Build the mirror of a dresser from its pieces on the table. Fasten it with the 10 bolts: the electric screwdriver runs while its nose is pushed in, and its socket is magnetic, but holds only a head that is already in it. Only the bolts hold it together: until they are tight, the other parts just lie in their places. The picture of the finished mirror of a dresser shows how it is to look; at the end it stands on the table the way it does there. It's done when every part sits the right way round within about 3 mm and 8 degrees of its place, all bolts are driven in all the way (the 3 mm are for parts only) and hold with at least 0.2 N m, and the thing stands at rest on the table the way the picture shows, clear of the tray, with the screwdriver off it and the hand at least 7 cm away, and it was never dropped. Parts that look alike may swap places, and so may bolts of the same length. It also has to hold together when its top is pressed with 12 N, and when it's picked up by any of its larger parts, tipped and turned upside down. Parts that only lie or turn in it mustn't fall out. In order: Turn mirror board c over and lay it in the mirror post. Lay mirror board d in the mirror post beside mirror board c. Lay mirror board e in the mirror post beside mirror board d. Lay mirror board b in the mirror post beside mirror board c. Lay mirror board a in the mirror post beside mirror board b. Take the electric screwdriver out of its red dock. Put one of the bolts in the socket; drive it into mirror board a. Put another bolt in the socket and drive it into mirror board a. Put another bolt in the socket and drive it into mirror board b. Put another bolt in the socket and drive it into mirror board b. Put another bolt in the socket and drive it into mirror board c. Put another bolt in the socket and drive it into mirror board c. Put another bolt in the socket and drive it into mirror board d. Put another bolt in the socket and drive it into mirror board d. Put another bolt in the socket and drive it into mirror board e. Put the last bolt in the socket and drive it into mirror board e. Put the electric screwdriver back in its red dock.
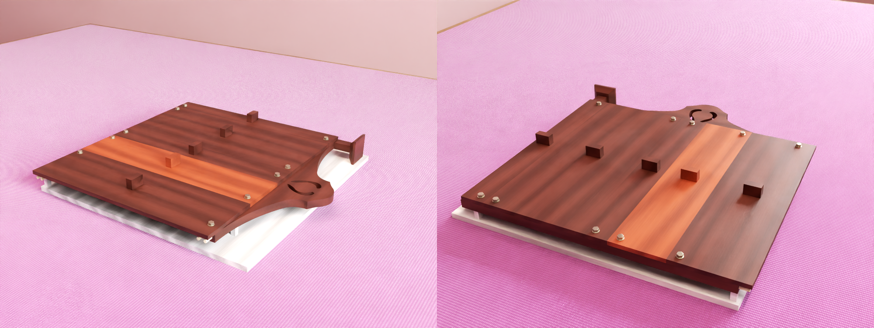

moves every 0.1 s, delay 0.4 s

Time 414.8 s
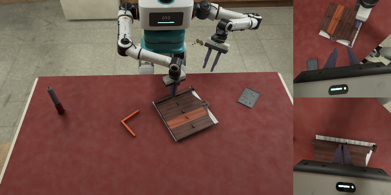C552 R533793487500600500590500544007e463718513 L583755505477591464417501556039e656719571

R500501499
R500501499
R500502500
hold
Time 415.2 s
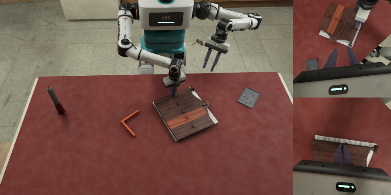C552 R533795487500600500590500544007e463719513 L583755505477591464417501556039e656719571

R500502500500500500515
R500501500
hold
hold
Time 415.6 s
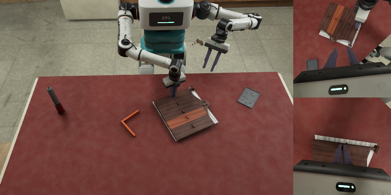C552 R533796487500600500590500544007e463719513 L583755505477591464417501556039e656719571

hold
hold
hold
hold
